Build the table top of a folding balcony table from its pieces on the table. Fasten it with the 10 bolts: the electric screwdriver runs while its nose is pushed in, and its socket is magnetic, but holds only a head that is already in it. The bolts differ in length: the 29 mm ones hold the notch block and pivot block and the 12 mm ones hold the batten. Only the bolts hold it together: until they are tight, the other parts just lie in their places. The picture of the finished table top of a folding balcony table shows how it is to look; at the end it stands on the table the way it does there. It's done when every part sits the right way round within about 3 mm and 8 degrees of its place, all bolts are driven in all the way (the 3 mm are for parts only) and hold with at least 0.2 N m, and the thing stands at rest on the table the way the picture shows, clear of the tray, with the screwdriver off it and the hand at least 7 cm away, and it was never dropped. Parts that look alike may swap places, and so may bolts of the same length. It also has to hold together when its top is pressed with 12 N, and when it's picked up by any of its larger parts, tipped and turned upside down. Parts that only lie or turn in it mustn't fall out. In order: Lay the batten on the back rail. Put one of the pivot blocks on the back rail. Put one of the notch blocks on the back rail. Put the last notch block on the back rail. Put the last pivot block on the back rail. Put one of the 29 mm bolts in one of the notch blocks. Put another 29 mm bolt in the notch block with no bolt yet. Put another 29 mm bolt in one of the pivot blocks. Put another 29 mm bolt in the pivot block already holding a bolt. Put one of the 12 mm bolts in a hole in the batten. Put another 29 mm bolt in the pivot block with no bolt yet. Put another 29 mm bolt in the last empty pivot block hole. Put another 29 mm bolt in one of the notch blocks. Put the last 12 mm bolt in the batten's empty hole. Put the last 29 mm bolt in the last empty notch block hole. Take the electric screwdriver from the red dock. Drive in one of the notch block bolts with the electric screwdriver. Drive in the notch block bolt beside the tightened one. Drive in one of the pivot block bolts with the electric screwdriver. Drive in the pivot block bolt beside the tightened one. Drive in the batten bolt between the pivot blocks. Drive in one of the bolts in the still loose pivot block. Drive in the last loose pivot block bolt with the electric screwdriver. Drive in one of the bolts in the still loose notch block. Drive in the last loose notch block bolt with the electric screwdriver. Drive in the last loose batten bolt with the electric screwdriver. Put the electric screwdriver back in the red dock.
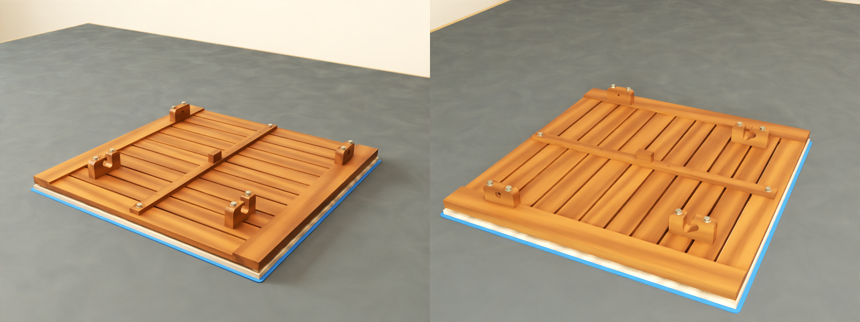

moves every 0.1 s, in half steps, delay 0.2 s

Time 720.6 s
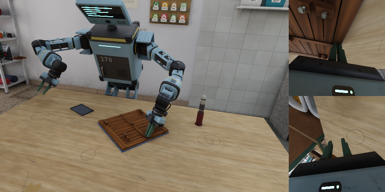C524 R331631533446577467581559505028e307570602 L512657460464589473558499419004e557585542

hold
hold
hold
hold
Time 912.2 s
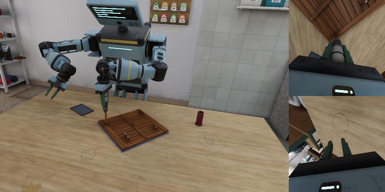C524 R353631516445577467581559504028e328570585 L450623485500600500474500404031e523577504

hold
hold
hold
hold
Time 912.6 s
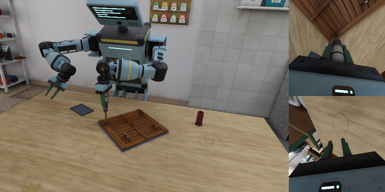C524 R353631516445577467581559504028e328570585 L450623485500600500474500403031e523577505

hold
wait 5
L500506500
L500488500
L500478502
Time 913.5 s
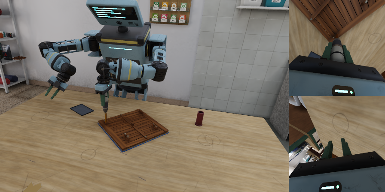C524 R353631516445577467581559504028e328570585 L450623485500600500474500404031e523577504

L500484502
hold
hold
hold
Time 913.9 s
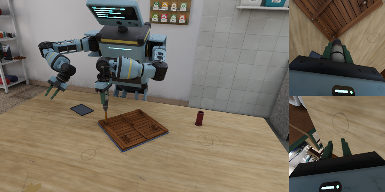C524 R353631516445577467581559504028e328570585 L450620485500600500474500404031e523576504

hold
L500492500
L503484497
L515482486
